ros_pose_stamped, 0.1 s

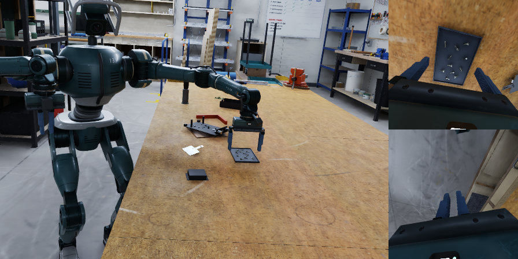R 440 -270 143, 0 0 -100, 0 100 0, 16. L 589 443 36, 0 0 -100, -46 -89 0, 110. Base. Camera 1597 -443 511, -81 51 -30, 52 85 6
right_pose: {position: {x: 0.4403, y: -0.2698, z: 0.1432}, orientation: {x: -0.001, y: -1.000, z: 0.002, w: 0.001}}
right_gripper: {position: 0.0163}
left_pose: {position: {x: 0.5888, y: 0.4432, z: 0.0361}, orientation: {x: 0.972, y: -0.234, z: -0.001, w: 0.002}}
left_gripper: {position: 0.1100}
base: {forward: 0.0000, left: 0.0000, turn_left: 0.000}

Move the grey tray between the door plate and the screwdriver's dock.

right_pose: {position: {x: 0.4402, y: -0.2699, z: 0.1431}, orientation: {x: -0.001, y: -1.000, z: 0.002, w: 0.001}}
left_pose: {position: {x: 0.5898, y: 0.4423, z: 0.0291}, orientation: {x: 0.972, y: -0.235, z: 0.000, w: 0.002}}
base: {forward: 0.0000, left: 0.0001, turn_left: 0.000}
